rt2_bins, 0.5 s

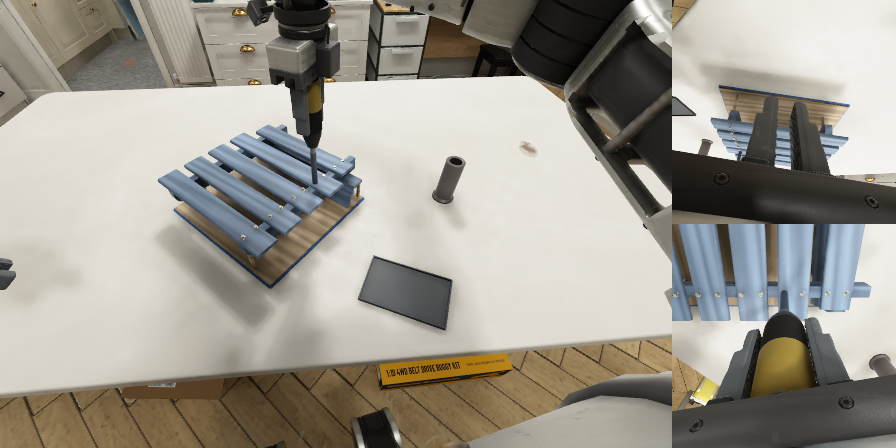R 538 -91 223, 0 0 -100, 77 -64 0, 36. L 375 302 185, 25 -43 -87, 86 51 0, 12. Base. Head -15 49. Camera 115 -20 459, 63 -17 -75, -26 -97 0

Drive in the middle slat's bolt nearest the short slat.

0 126 131 139 128 128 128 208 128 128 128 128 128 128 227 128 128 128 128 128
